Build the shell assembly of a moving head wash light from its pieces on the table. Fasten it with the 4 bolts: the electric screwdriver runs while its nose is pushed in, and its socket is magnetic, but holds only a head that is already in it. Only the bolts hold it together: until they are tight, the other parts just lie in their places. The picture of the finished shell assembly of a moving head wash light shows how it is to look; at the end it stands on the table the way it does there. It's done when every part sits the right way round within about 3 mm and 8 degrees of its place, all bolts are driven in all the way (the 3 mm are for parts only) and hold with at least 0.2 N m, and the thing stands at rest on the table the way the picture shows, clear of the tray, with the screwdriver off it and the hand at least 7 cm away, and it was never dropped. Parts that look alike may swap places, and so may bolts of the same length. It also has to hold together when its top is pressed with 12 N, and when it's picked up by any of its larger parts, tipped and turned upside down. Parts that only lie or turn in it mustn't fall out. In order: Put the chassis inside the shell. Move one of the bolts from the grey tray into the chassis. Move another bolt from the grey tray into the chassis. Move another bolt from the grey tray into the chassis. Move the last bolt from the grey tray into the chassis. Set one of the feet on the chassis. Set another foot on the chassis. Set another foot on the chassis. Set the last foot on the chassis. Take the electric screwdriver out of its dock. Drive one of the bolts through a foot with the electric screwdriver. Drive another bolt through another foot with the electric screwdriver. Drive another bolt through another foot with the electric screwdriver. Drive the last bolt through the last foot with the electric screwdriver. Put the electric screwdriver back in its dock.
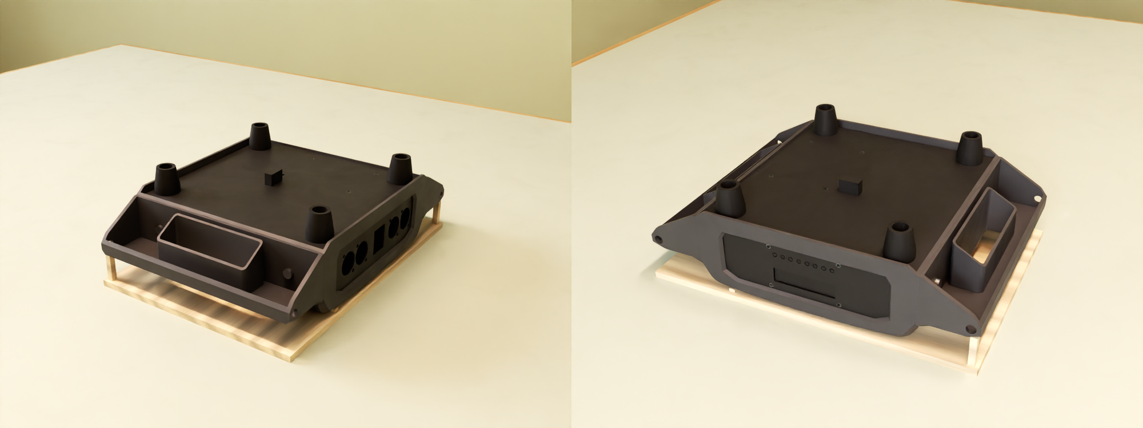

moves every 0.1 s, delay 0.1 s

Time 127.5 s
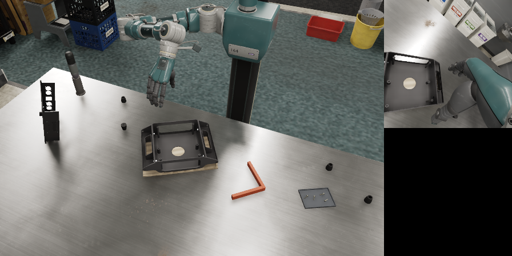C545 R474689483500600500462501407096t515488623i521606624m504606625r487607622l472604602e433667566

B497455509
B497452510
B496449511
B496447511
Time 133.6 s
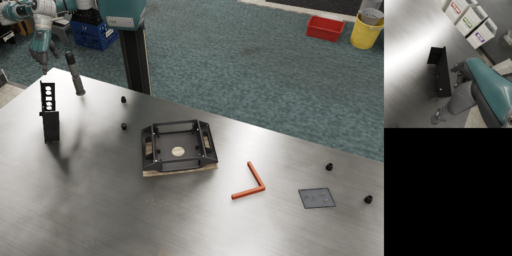C545 R353689530500600501487501401072t515488623i515605624m506544575r490540567l479538563e291667599

hold
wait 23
R500500499t500504501i500496501
R497501496500498499500t500510502i500491502
R493503490500496497500t500511501i500489501
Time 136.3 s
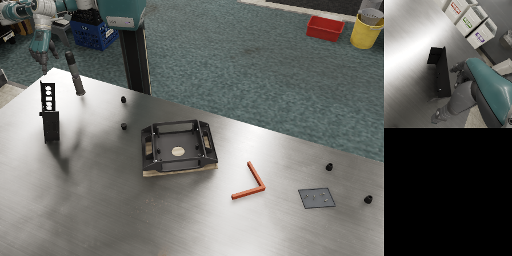C545 R353690530500600501488501401068t515490624i515603625m506544574r490540566l478539560e291667599

R488506481499493495500t500511500i500487496
R483509473499490494500t500510495i500489492
R477511466499488492500t500510489i500488485
R473512461498486490500t501512483i501489486
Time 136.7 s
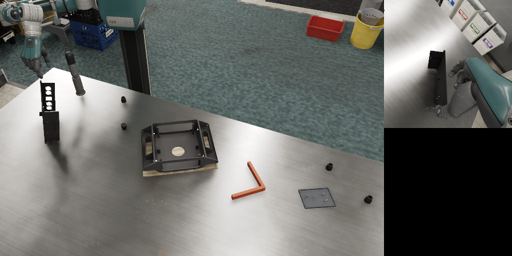C545 R347693521508600501499501400043t515506622i515585619m506544574r490540566l478539560e290670602

R470514458498486489500t500509486i501490491
R471518459498486490500t500511492i501490497
R474524462498486491500t501511498i501495500
R478529467498488492500t501505500i501495500
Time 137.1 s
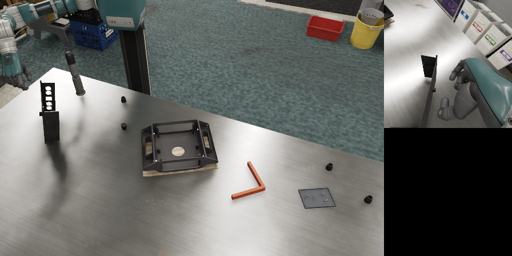C545 R335699503522597503519498402023t516520606i517571608m506544574r490540566l478539560e291675601

R483531475498491493500i500496500
R488531482498493495500i500497500
R491533487499495497500t500501500e509512489
R494534491499497498500t500504500
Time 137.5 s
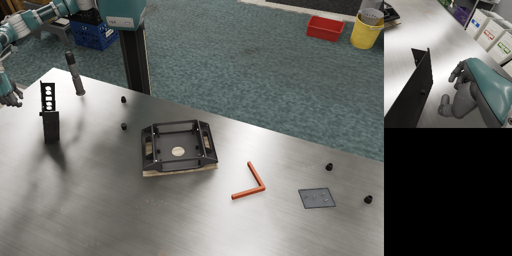C545 R329712493531595505532494405017t517523607i517567608m506544574r490540566l478539560e296682594

R496533495t500502499i501497499l501500499
R499529499500499500500t500506498i501493498m500500497r500500498l501500497
R501521500t500508497i501491496r500500497
R502512500t500500501i499503501m500500501r500500501l500500501
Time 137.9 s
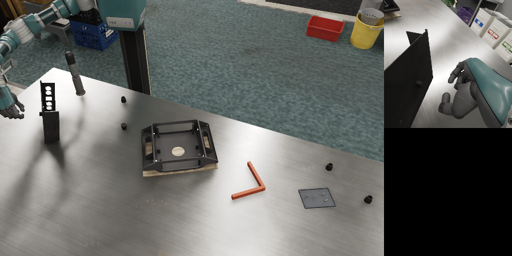C545 R327727491532595506534494406007t517530605i518560606m506544572r490540564l479539558e299687592

Rm500500502
R501501501
Rm500500501
hold
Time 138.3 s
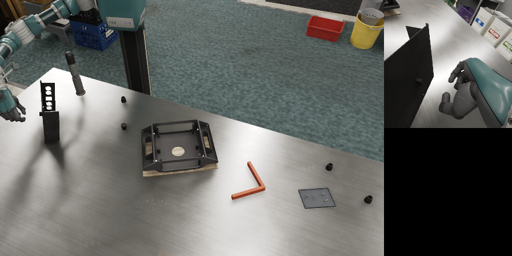C545 R327728491532595505534494406013t517527607i517566608m506544574r490540566l479539560e299688592

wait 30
R503499501
R506499503
R511500506
R518502509499499500500
R521503511
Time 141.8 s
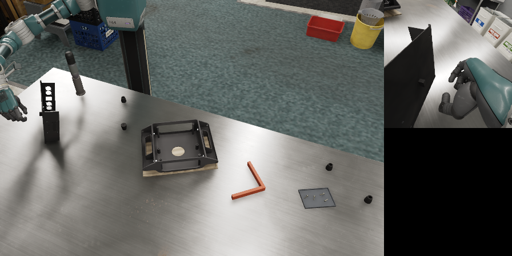C545 R329728491532595505534494406013t517527607i517567608m506544574r490540566l479539560e299688593

R520503511
R517502509
R515502507
R513501506
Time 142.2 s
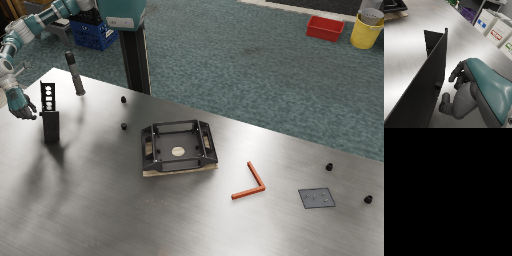C545 R337730495532595505535493407013t517527607i517567608m506544574r490540566l479539560e297690596

R511501506
R507500504
R504500502
hold
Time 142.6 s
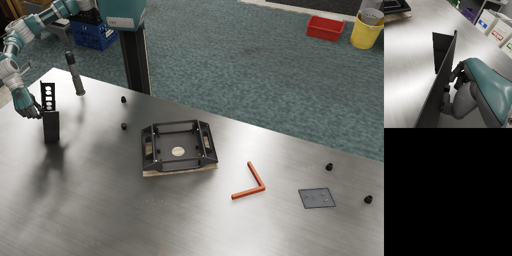C545 R341730497532595505535493407013t517527607i517567608m506544574r490540566l479539560e296690597

Rt501503500i501498500
Rt501505500i501495500
hold
Ri500495500
R502499501t500502500i500495500
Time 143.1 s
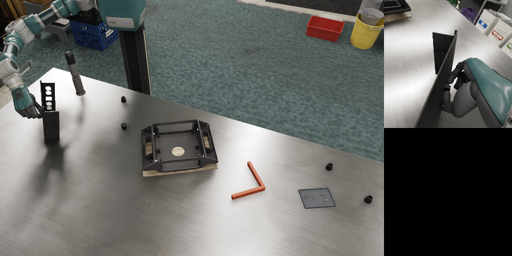C545 R341730497532595505535493407007t517531607i518562608m506544574r490540566l479539560e296690597

Rt500502500i500495500
Rt501503500i501495500
Rt501503500i501495500
Rt501504500i501495500
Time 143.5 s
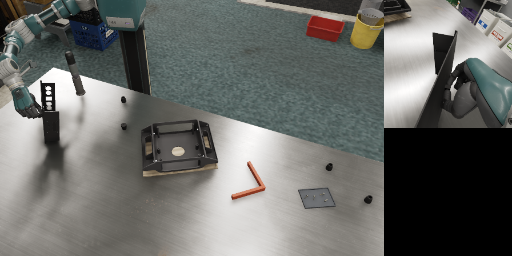C545 R341730497532595505535493407001t517534607i519556608m507544574r490540566l479539560e297690597

Ri500500499
Rt500501498i500497498
Rt501506495i501491494m500500498r500501498l500500498
Rt502512492i503486491m500500497r500500497
Rt502514492i503484490m500500497r500500497l501500497
Rt502515492m500500497r500500497
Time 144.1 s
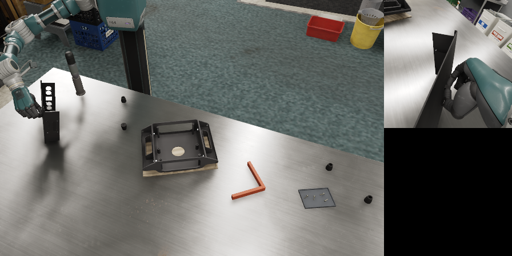C545 R341730497532595505535493407000t517536605i519555608m507544573r490540565l479539558e297690597

Ri503484490m500500497r500500497l501501498
Rm500500497r500500497l500500498
Rm500500497r500500497l500500498
Ri503484489m500500497r500500497l500500498
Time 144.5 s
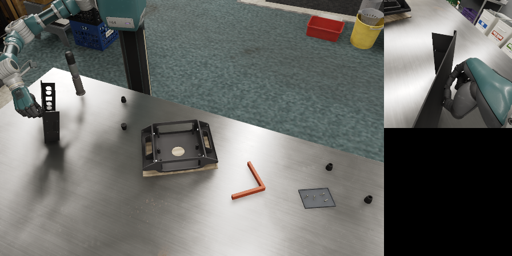C545 R341730497532595505535493407000t518536606i519554608m507544569r491540561l479540555e297690597

R503499502500499501500m500500497l500501498
R505498503499499503500m500500497r499501498l500501498
R510496505497500506500l500501498
R515495507496500510500m500501498r500501498
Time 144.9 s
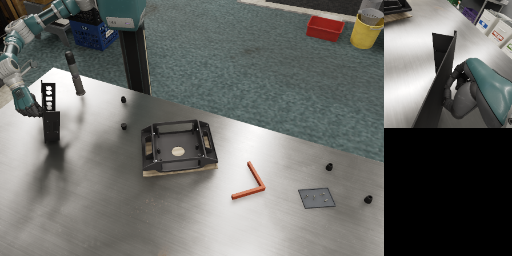C545 R342730497530595505536493407000t517536606i519554608m507544565r490540558l479541553e296690597

R520495509495500513500r500501499l500501499e497490501
R524495510494500516500
R526497511493500517500r500502499
R526500511493500517500
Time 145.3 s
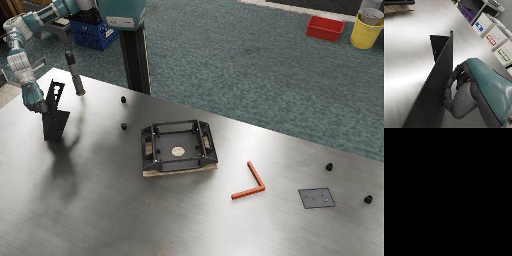C545 R348728500513599498537493407000t517536606i519554608m507545563r490542556l478542551e295686597

R523501510493500517500
R520500509494500517500
R514497507494500516500
R507493504494500514500
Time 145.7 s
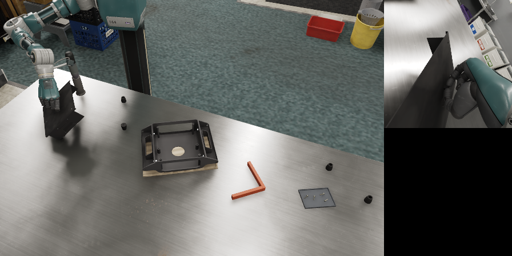C545 R357729504489599488539493408000t517536606i519554609m507545563r490543556l478542551e297687594

R498492499495499510500
R489494495497499507500
R481497492498500505500
R479498492498500505500
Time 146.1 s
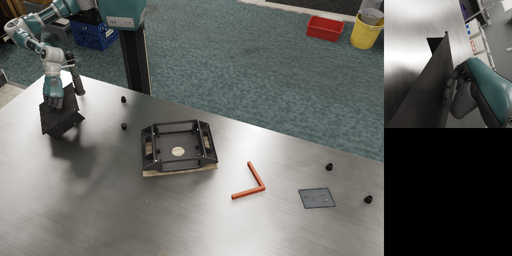C545 R355727503473595481540493409000t517536606i519554609m507545563r490543556l478542551e298686592

R480498492498500504500
R480498492498500504500
R481500493498500505500
R483505494498500506500
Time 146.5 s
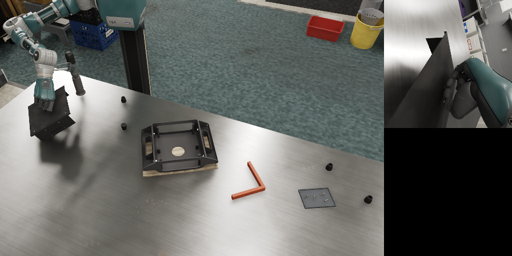C545 R346727499468592479540493409000t517536606i519554609m507545563r490543556l478542551e297685594

R489511496498500506500i504484488
R495515498498500505500
R501514500498500504500e502505499
R502512502498500504500
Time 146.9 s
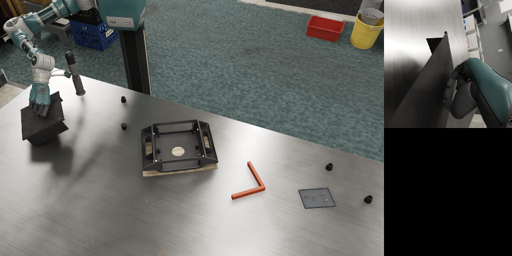C545 R340732497460589476541494409000t517536606i519554609m507545563r490543556l478542551e297687595

R500512502
R498511501
R496508500
hold
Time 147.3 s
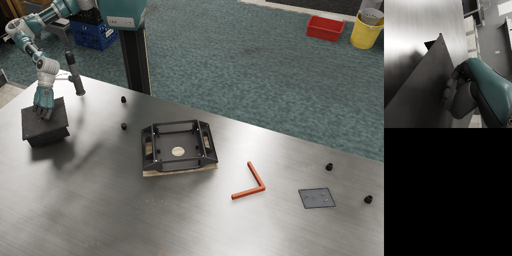C545 R341736497458587474542493409000t518535606i519554609m507545563r490543556l478542551e298689594

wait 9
Ri504484488
hold
hold
hold
hold
hold
hold
hold
Rt501515492
hold
hold
hold
Ri504484487
hold
hold
hold
R500500502t500513493i503486489
Rt500506497i501494496
Rt500499500i499500500
Ri500501500
R500500501t500497500i500502500
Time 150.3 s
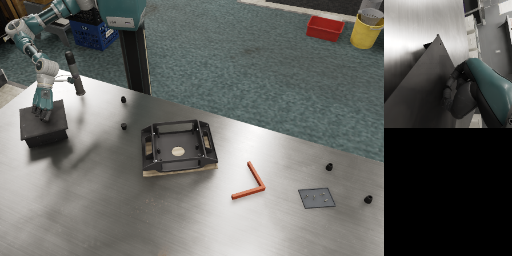C545 R340737497457587474541493409000t518535606i519555609m507545563r490543556l478542551e298689595

Rt500497500i500502499
Rt500496500i499504499
Rt500498500
Rt500501500i500504500m500499502r500499502l500499501
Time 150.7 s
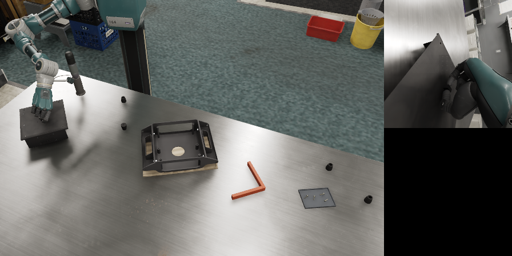C545 R339737497457587475541494409005t518531606i518559608m507545563r490543556l478542551e298689595

R502500501500500501500m500499506r500498504l501498503
R502500500i500501500m500498507r500499503l501497504
Rm500500506r500499506l500499505
Rm500500505
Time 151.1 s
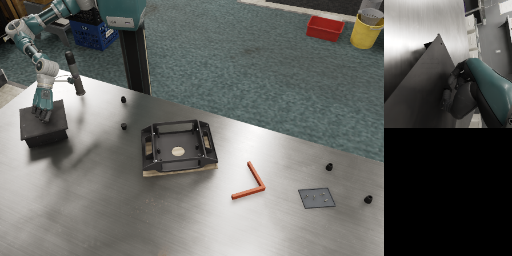C545 R340738497457586475541494409004t518533606i518561608m507543570r490541560l479539555e298689594

Rl500500503
Rr500500502
Rm499500501r500500502l500500502
Rl500500501
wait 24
Rt500502500i500497500
Rt500505500i501495500
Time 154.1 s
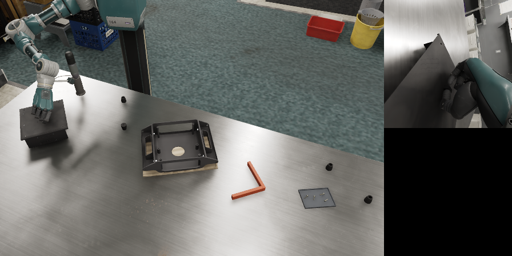C545 R340738496457586475541494409004t518533606i518561608m506543574r490541565l478539559e298689594

Ri501495500
Rt500498500i501494500
Ri500495500
Rt500499499i500499499
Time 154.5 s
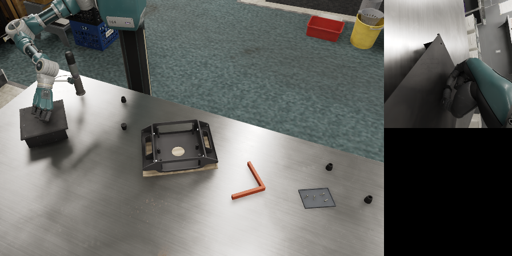C545 R340738497457586475541494409000t518534607i519555609m506543574r490541565l478539559e298689594

Rt501506497i501495496m500501499r500500499l501500499
Rt501513494i502490492m501500497r500500497l501500497
Rt502515492i503486491
Rm500500497r500500497l501500497
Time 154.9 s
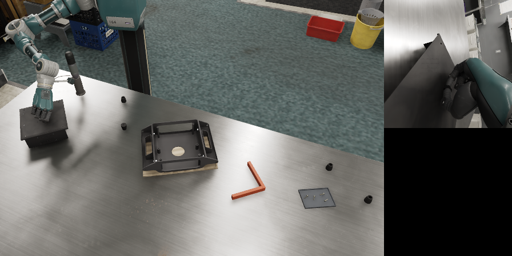C545 R340738496457586475541494409000t518535606i520554607m506543572r490541563l479539557e298689594

Rt501515491i502485490m500500497r500500497
Rt502516491m500500497l500500498
Ri503485490m500500497r499500497l500500498
R501498501m500500497l500500498
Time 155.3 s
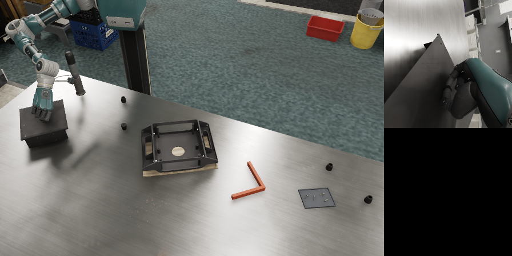C545 R340738497457586475541494409000t518536606i520554608m506543568r491541560l479539554e298689594

Rm500500497r500501497l500501498
R501497501m500500497
Rm500501498r500501498l500501499
R501496501r499501499l500501499
R501495501i503485489m500501499
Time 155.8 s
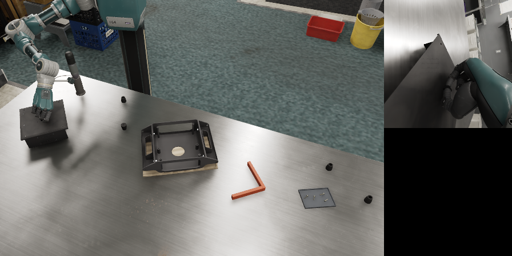C545 R340737497457587475541494409000t518536606i519554608m506544564r490541557l479540552e298689594

R501494500m500501499r500501499l500501499
R501494500r500501499
hold
R502495502
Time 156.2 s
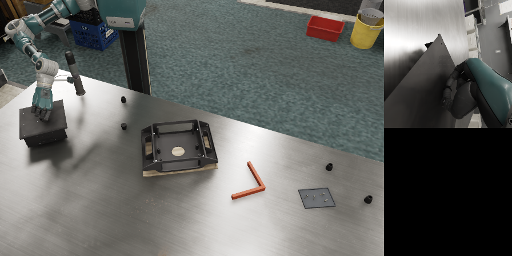C545 R340737496457586475541494409000t518536607i519554608m506545563r490543556l478542551e298689594

hold
hold
hold
hold
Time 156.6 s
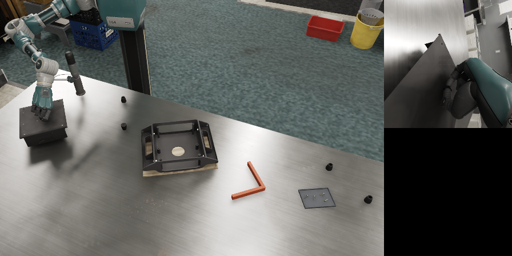C545 R340736497457586475541494409000t518536607i519554608m506545562r490543556l478542551e298689595

hold
hold
R501495501
R501492501
R502487501
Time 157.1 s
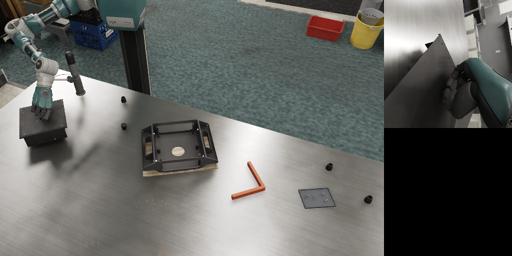C545 R340736497457586475541494409000t518536607i519554608m506545562r490543556l478542551e298688594

R502482501
R502475500
R501471500
R501469500
